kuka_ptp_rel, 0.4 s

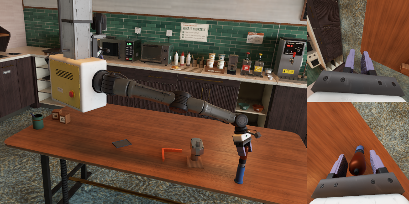R joints 76 67 -113 21 -78 59 57, 382 -893 191, -6 -39 -92, -99 14 0, 60. L joints 78 67 -53 114 66 -97 -37, 526 403 469, 55 15 -82, -79 -21 -57, 20. Torso joints 384. Base. Camera -910 -1218 867, 76 56 -33, 61 -79 6

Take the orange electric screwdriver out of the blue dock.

R: PTP_REL {A1 0.03, A2 0.06, A3 0.01, A4 0.12, A5 -0.05, A6 -0.05, A7 0.01}
R: GRIP(13.1)
